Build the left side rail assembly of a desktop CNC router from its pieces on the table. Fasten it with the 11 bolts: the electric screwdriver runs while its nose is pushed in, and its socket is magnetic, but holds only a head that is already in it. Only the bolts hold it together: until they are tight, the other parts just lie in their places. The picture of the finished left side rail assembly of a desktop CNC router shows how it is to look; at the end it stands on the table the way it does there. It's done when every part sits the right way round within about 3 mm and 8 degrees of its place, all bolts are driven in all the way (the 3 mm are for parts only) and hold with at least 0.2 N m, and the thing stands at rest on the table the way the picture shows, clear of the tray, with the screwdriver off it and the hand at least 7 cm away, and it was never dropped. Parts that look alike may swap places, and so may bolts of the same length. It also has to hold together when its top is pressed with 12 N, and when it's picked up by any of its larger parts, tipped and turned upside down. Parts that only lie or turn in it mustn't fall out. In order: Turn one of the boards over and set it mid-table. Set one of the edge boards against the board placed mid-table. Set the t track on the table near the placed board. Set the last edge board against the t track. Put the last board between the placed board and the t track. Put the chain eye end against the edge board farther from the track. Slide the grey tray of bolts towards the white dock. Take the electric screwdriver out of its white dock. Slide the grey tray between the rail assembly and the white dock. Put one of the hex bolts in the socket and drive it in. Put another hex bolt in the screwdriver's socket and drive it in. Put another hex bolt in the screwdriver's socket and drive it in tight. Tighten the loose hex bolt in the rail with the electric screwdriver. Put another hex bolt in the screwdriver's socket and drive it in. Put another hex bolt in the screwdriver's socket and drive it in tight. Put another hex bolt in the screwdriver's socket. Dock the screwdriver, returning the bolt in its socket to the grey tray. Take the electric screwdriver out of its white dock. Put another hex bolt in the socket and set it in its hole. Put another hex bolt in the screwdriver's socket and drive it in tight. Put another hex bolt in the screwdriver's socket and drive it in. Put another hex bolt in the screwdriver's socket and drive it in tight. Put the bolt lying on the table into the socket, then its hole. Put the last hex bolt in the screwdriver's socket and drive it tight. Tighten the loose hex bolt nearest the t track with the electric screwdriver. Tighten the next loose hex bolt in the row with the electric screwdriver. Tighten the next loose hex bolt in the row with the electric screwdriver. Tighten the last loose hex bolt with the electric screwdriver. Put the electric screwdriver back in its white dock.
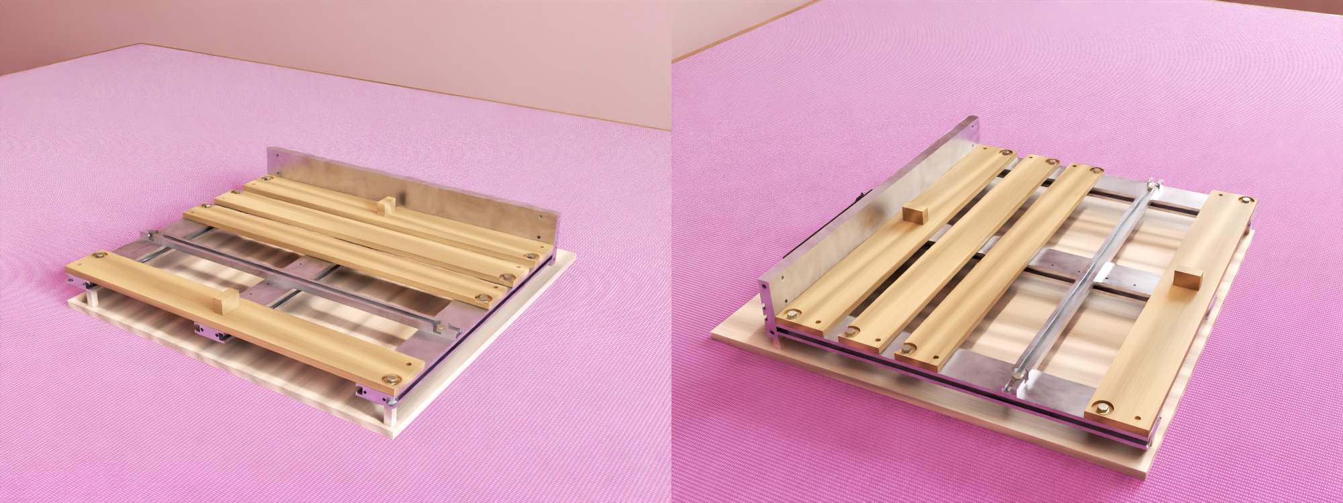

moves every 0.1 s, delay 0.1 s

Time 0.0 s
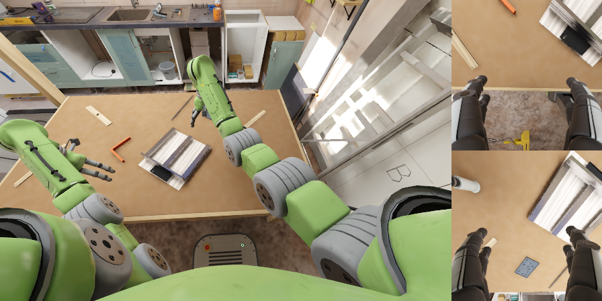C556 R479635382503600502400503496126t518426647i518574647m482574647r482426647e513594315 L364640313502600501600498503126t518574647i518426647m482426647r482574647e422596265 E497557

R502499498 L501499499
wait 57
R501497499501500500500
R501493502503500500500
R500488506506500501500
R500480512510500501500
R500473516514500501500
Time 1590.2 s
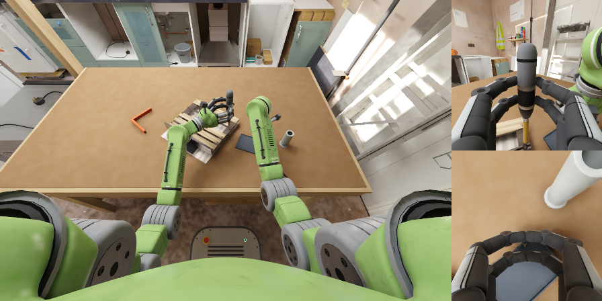C558 R548659368528594517545503411000t518494629i518505629m482507630r482493630e541624286 L501620383578498562562502422023t518519646i518480646m482480646r482519645e450629267 E500558

Li501544473
Li501544473
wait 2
Lt501469484
R497499498
R492500496
R485500492
R479500490
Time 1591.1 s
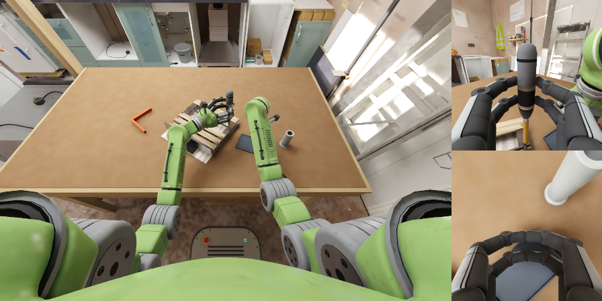C558 R546660367528594517545503411000t518494629i518505629m482507630r482493630e541624286 L501620383578498562562502422023t519519646i518480646m482480646r482519645e450629267 E500558

R479501489
R482503491
R488505494
R496508497
R500509498 L500499499
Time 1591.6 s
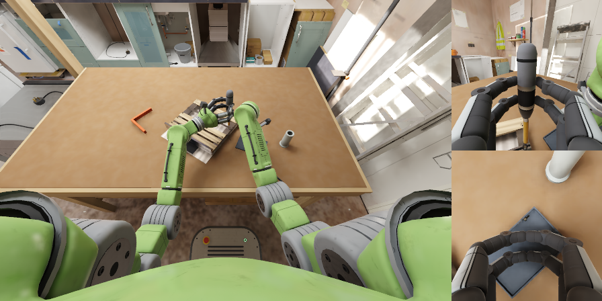C558 R537662363528594517545503411000t518494629i518505629m482507630r482493630e538625283 L501620383578498562562502422023t519519646i518480646m482480646r482519645e451629267 E500558

R500507499
R500504499t500505497i500492495m500490494r500510494
Rt500500499i500498498m500496497r500504497
Rt500495501i500505501m500503500r500497500 Lr501459475
Rt500494501i500507501m500506500r500495500 Lr501459475
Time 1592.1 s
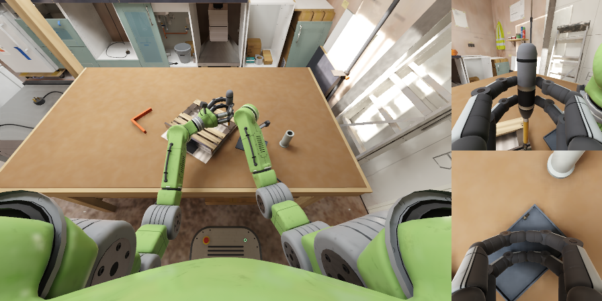C558 R537664363528594517545503411000t518493629i518505629m482507630r482493630e538626282 L501620383578498562562502422023t519519646i518480646m482480646r482519645e451629267 E500558

Rm500507501r500494501 Li501544472r501459475
Ri500504501r500495501 Li501544472r501459475
Rm500504501r500496501 Lr501459475
Lr501459475
Lr501459475
Lr501459475
R500499499m500501501 Lr501459475
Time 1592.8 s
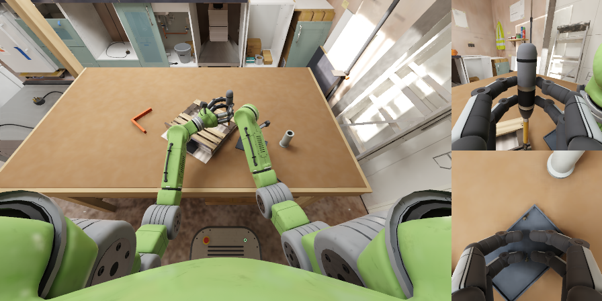C558 R537664363528594517545503411009t518488630i518512630m482514630r482487630e538626282 L501620383578498562562502422023t519519646i518480646m482480646r482519645e451629267 E500558

R500496499r500499501 Li501544472r501459475
R500492499t500494500i500506500m500507501r500494501 Li501544472r501459475
R499487499t500489501i500511500m500510500r500491500 Li501544472r501459475
R499486499m500508500 Li501544472m501544472r501459475
R500488499t500495500m500504499 Li501544472m501544472r501459475
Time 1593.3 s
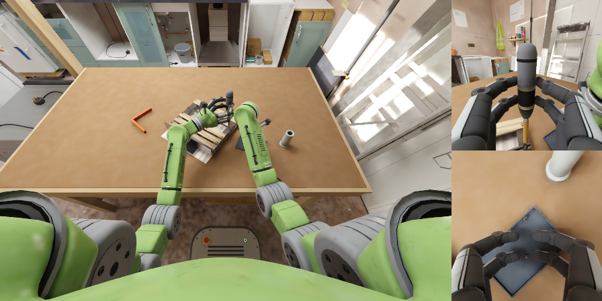C558 R537660363528594517545503411023t518480631i518519631m482521631r482480631e538625282 L501620383578498562562502422023t519519646i518480646m482480646r482519645e450629267 E500558

R501492499 Li501544472r501459475
Li501544472r501459475
Li501544472r501459475
Li501544472r501459475
Li501544472m501544472r501459475
Lt499470484i501544472m501544472r501459475
Li501544472m501544472r501459475
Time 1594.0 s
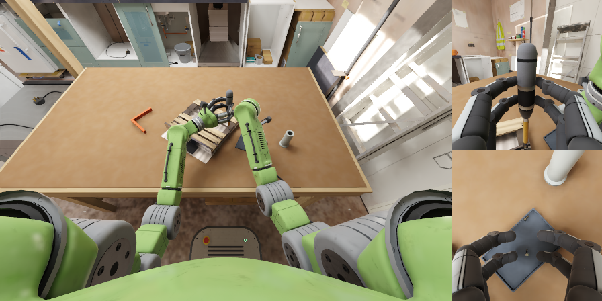C558 R537658363528594517545503411030t518477631i518523631m482523630r482477631e538624283 L501620383578498562562502422023t519519646i518480646m482480646r482519645e451629267 E500558

Li501544472m501544472r501459475
Li501544473m501544473r501459476
Li501544473m501544473r501459476
Li501544473m501544473r501459476
Li501544472m501544472r501459475
Lm501544472r501459475
Lt501469484i501544473m501544473r501459476
Li501544473m501544473r501459476
Lr501459475
Li501544472r501459475
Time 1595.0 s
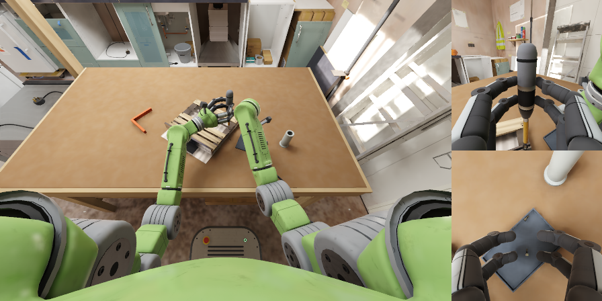C558 R537658363528594517545503411030t518477631i518523631m482523630r482477631e538624283 L501620383578498562562502422023t519519646i518480646m482480646r482519645e451629267 E500558

Li501544472r501459475
Li501544472r501459475
Lr501459475
Li501544472r501459475
Li501544472r501459475
Li501544472r501459475
Li501544472r501459475
Li501544472r501459475
Li501544472m501544472r501459475
Li501544472m501544472r501459475
Li501544472r501459475
Li501544472r501459475
Li501544472r501459475
Li501544472r501459475
Li501544472r501459475
Li501544472r501459475
Li501544472m501544472r501459475
Li501544472m501544472r501459475
Li501544472m501544472r501459475
Li501544472m501544472r501459475
Li501544472m501544472r501459475
Li501544472m501544472r501459475
R500499499499500501500 Li501544472m501544472r501459475
R500500499498500503500 Li501544472m501544472r501459475
R500501499497500507500 Li501544472m501544472r501459475
R500501499495500511500 Li501544472m501544472r501459475
R500502499493500514500 Li501544472m501544472r501459475
R501501499493500515500 Li501544472m501544472r501459475
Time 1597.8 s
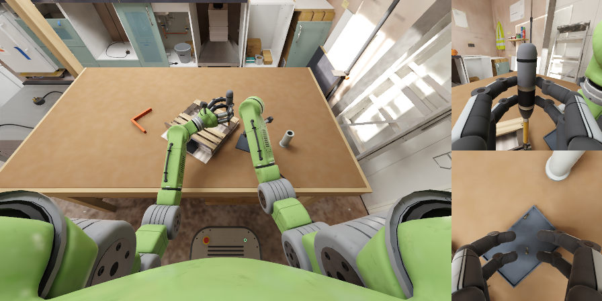C558 R537659363519597512544502410030t518477631i518523631m482523630r482477631e539622285 L501620383578498562562502422023t519519646i518480646m482480646r482519645e451629267 E500558

R501501499494500513500 Li501544472m501544472r501459475
R500500499496500509500 Li501544472m501544472r501459475
R499500499498500505500 Li501544472m501544472r501459475
Li501544472m501544472r501459475
Li501544472m501544472r501459475
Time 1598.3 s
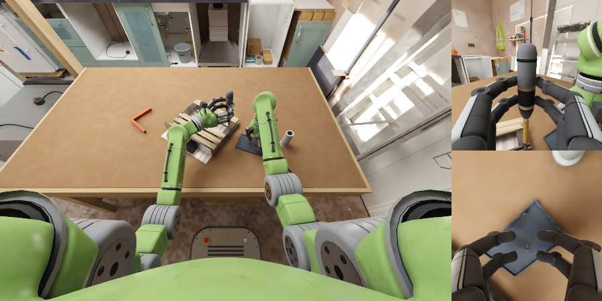C558 R536660363499600503544503410030t518477631i518523631m482523630r482477631e543618288 L501620383578498562562502422023t519519646i518480646m482480646r482519645e450629267 E500558

Li501544472m501544472r501459475
Lt499470484i501544472m501544472r501459475
Li501544472m501544472r501459475
Li501544472m501544472r501459475
Li501544472m501544472r501459475
Li501544472m501544472r501459475
Li501544473m501544473r501459476
Li501544473m501544473r501459476
Li501544472m501544472r501459475
Lt501469484i501544472m501544472r501459475
Li501544472m501544472r501459475
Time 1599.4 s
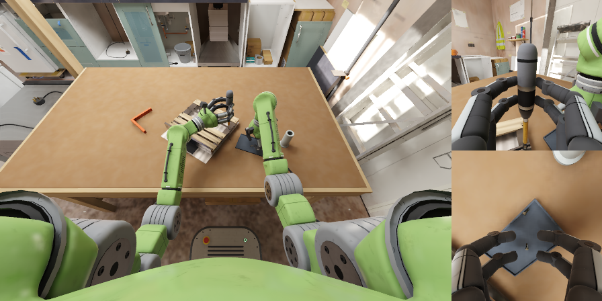C558 R536660363499600503544503410030t518477631i518523631m482523630r482477631e543618288 L501620383578498562562502422023t518519646i518480646m482480646r482519645e450629267 E500558

Li501544472m501544472r501459475
Li501544472r501459475
Li501544472r501459475
Li501544472r501459475
Li501544472r501459475
Li501544472r501459475
Li501544472r501459475
Li501544472m501544472r501459475
Li501544472m501544472r501459475
Li501544472m501544472r501459475
Li501544472m501544472r501459475
Li501544472m501544472r501459475
Li501544472m501544472r501459475
Li501544472m501544472r501459475
Li501544472m501544472r501459475
Li501544472m501544472r501459475
Li501544472m501544472r501459475
Li501544472m501544472r501459475
Li501544472m501544472r501459475
Rt500504500i500497500m500497500r500504500 Li501544472m501544472r501459475
R501500500t500506500i500491500m500491500r500509500 Li501544472m501544472r501459475
Ri500490500m500490500r500505500 Li501544472m501544472r501459475
Rt500503500i500495500m500495500r500505500 Li501544472m501544472r501459475
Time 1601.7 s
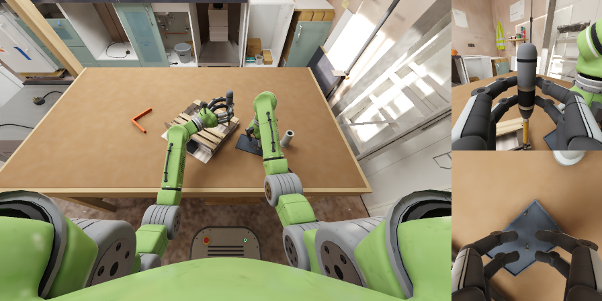C558 R536660363499600503544503410021t518481631i518518631m482518630r482482631e543618288 L501620383578498562562502422023t518519646i518480646m482480646r482519645e450629267 E500558

R500500499t500502500i500496500m500496500r500504500 Li501544472m501544472r501459475
Rt500502500 Li501544472m501544472r501459475
R500501499t500503500 Li501544472m501544472r501459475
R500502499t500500499i500498499r500502499 Li501544472m501544472r501459475
R500502499t500502498i500495497m500495497r500506497 Li501544472m501544472r501459475
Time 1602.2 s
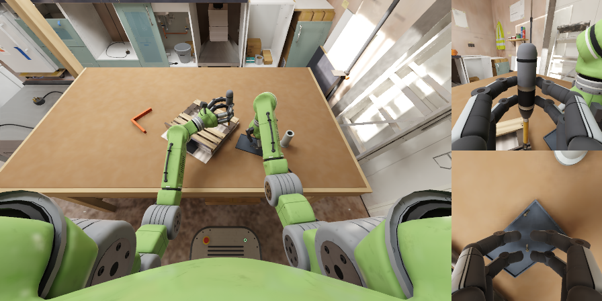C558 R536661363499600503544503410011t518485631i518513631m482513630r482487631e543618288 L501620383578498562562502422023t518519646i518480646m482480646r482519645e450629267 E500558

R500502499t500505497i500491495m500491495r500510495 Li501544472m501544472r501459475
R501503499t500508497i500489494m500488494r500512494 Li501544472m501544472r501459475
R501503498t500501501i500504502m500504502r500496502 Li501544472m501544472r501459475
R500502498t500498502 Li501544472m501544472r501459475
R499502498t500497503i500508504m500506503 Li501544472m501544472r501459475
